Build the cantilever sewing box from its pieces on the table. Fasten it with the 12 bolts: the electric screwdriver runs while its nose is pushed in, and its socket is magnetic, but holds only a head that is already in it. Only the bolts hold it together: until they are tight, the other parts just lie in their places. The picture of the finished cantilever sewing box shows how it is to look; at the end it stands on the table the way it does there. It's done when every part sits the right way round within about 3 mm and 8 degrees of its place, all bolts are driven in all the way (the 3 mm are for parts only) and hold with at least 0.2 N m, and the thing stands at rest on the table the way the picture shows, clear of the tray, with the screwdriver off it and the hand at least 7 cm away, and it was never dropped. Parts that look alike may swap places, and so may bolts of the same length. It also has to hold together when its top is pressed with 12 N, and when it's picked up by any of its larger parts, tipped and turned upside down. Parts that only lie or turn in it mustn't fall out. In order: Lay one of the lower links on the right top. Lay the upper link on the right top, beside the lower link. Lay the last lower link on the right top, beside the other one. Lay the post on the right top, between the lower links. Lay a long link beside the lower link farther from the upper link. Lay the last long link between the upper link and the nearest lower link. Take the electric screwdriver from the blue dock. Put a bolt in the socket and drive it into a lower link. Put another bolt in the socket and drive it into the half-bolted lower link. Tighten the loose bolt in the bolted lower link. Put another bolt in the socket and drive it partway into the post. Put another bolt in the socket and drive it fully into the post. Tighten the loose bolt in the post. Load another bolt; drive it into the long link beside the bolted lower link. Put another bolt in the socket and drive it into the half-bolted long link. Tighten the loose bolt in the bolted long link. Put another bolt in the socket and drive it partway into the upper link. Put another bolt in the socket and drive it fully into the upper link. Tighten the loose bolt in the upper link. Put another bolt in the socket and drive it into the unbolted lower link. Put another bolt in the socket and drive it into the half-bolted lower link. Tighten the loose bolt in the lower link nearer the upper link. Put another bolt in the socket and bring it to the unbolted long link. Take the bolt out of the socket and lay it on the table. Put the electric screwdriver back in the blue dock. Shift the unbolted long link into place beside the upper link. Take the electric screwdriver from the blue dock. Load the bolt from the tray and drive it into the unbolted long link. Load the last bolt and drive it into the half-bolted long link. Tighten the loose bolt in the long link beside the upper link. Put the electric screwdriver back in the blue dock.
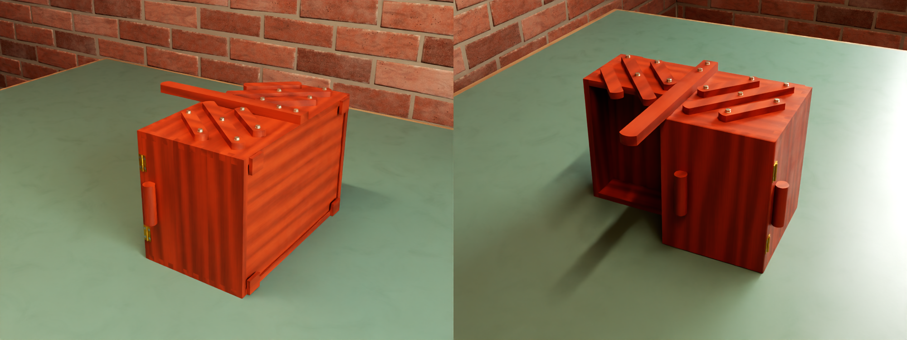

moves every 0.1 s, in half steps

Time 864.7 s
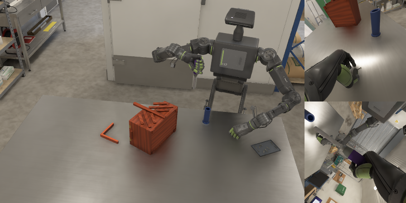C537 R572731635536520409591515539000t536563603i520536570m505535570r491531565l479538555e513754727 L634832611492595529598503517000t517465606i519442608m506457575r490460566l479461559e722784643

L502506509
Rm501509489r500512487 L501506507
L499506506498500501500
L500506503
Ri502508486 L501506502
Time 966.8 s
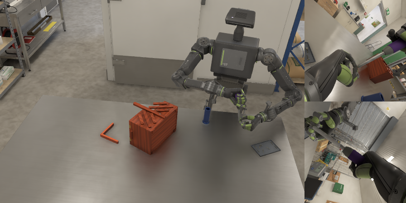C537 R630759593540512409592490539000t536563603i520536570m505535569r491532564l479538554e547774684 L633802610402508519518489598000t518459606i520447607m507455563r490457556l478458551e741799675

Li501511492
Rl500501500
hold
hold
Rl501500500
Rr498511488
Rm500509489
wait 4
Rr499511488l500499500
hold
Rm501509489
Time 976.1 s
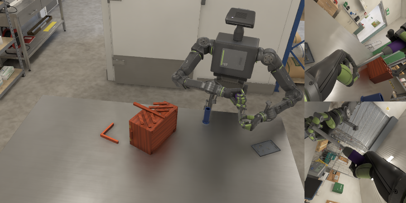C537 R631759593540512409592490539000t535563603i520536570m505535569r490532564l479539554e547774684 L633802610402508519518489598000t519459605i519447607m507455563r490457556l478458551e741798675

Rl501500500
hold
Rm501509489
hold
Ri502508488l501499500
hold
Rr499511488
hold
hold
hold
Rm500509489
hold
hold
Rm499509490r500511488l501501500
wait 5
Rr499511488
Ri501508488
hold
Rm500509489
Lt501489494
Rr498511487
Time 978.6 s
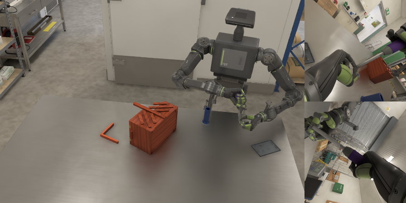C537 R631759593540512409592490539000t536563603i520536570m505535569r491532565l479538554e547774684 L633802610402508519518489598000t519459606i519447607m507455563r490457556l478458551e741798675

hold
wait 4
Rl501500501 L500500503
Rr499511488 Li502511492
L500500503
hold
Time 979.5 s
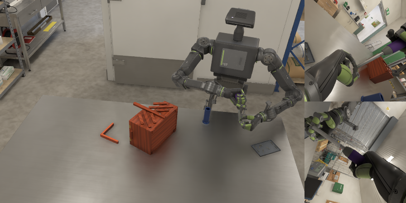C537 R631760593540512409592490539000t536563603i520536570m505535569r491532565l479538555e547774684 L633802610402508519518489598000t519459606i520447608m507455563r490457556l478458551e741798675

hold
Li501511491
Rm501509489
hold
Li502511492
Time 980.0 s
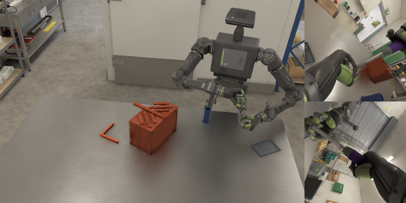C537 R631760593539512409592490538000t536563603i520536570m506535569r491532565l479538555e547774684 L633802610402508519518489598000t519459606i519447607m507455563r490457556l478458551e741798675

hold
Rm500509489
Rr500511488
hold
hold
hold
hold
Rm499509489r499511487
hold
hold
hold
hold
Rr498511487
Rl501500500
hold
hold
hold
hold
Rm500509489
hold
hold
Lt500490494
Rr499511488
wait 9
Rm501509489
Rl500500499 Lt500490493
Rr500511488
hold
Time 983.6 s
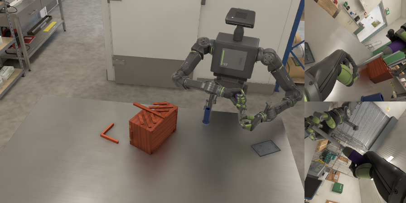C537 R631760593539511409592490538000t536563603i520536570m506535569r491532565l479538554e547774684 L633802610402508519518489598000t519459606i519447607m507455563r490457556l478458551e741798675

hold
Rm500509490l501500500
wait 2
Rr499511487
Rm499509489 Lt499491495i502510493
Rl501500501 Lt500496498i501504497
Rr498511488 Lt500501500i500499500
Lt500503500i499497500
Lt500504500i499496500
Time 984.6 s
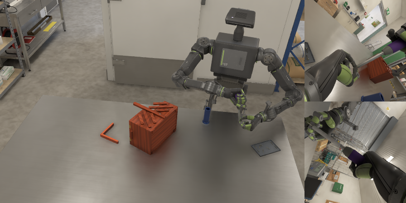C537 R631759593540511409592490538000t536563603i520536570m505535569r491532565l479538554e547774684 L633802610402509519518489598000t519460606i519446607m507455563r490457556l478458551e741798675

hold
Lt500503500m500501505r500502503l500500502
Lt499502500i500499500m500502507r500502506l500501504
Lm500501508r500501505l501503505
Li500499500m500502504r500500503l501502505
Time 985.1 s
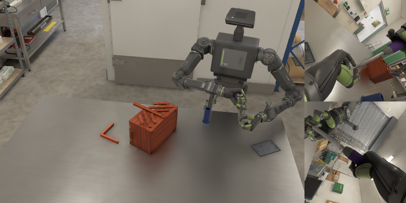C537 R631760593540512409592490538000t536563603i520536570m505535569r491532565l479538554e547774684 L633802610402508519518489598000t518464606i518442608m507457569r490459561l478460555e741798675

Lm500501503r500500502l500500503
Lm500500502r500500502l500500503
Lr500500502
Rr499511487 L501496502m500499502r500500502
L504496502r500500502l501500501
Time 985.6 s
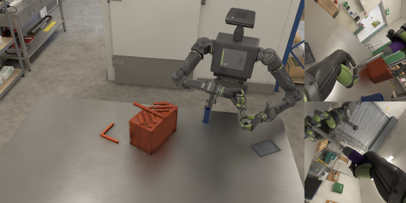C537 R630760593540512409592490539000t536563603i520536570m505535569r491532564l479538554e547774684 L633802609402508519518489598000t518465606i518441608m507457573r490459564l478461559e741798675

L508496501
L514496499r500500502
R500484503500502503500m500509490 L520502499r500501501
R500468503501504507500 L523506499
R499446506499508511500 L529508494496508495500
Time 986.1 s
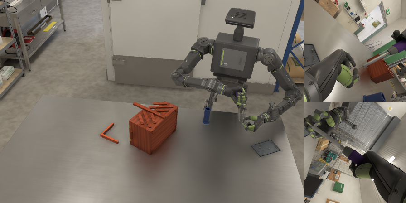C537 R630755593537513408593493536000t536563603i520536570m505535569r491532564l479538554e546770683 L638803609402509520519489598000t518465606i518441608m507457574r490460566l479461560e742799678

R501428507498512517500 L534510485491516489500
R501412507499516521500 L535508479487522485500
R497402505498518523500r500511487 L531504477485526482500
R470416504500516518500m501509489 L531502477483528480500
R433440501500516513500 L531504477483528480500
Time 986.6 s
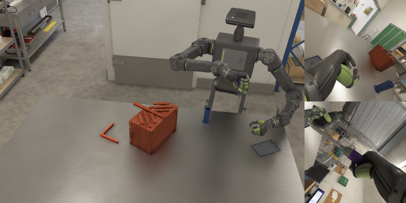C537 R626734593520516403597511522000t536563603i520536570m506535569r491532564l479538555e540742681 L648806603412527539540497592000t518464606i518441608m507457574r490460566l479461560e740798672

R407468497501514507500 L528504477483528480500
R400490495501512502500 L526504478483528480500
R397500494502510499500m500509489 L528504477482528478500
R401500496500510500500r499511488 L528504477482526478500
R401498496501510502500 L529504479481524480500
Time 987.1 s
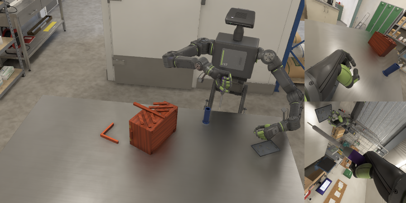C537 R599732591510516402598513512000t536563603i520536570m506535569r491532565l479538555e530742691 L656809597431549553561502579000t518464606i518441608m507457574r490460566l479461560e736792660

R400498495501510502500 L529504479479524478500
R398496493500510500500m499509489 L529506479478524477500
R397498494500510500500 L528506477478522477500
R397498494502510499500r498511487 L528508477475518476500
R398500493502510499500l500501500 L527508480474516478500
